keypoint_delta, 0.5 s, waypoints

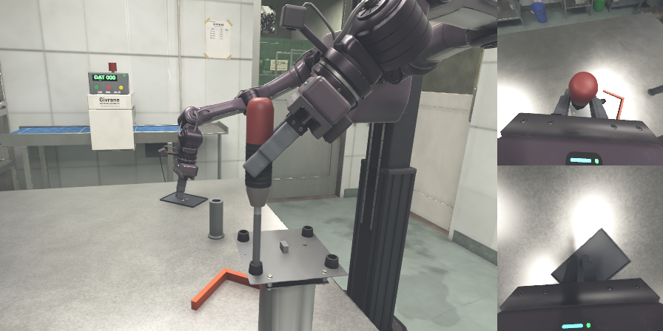R -237 416 1145, -20 98 -9, -44 0 90, 10. L 13 100 406, -67 74 6, 10 1 100, 33. Base. Camera 447, 1 25 97, 100 -3 0

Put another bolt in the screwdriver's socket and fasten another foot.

R500500500 L500505499497499469504499534 B500500500
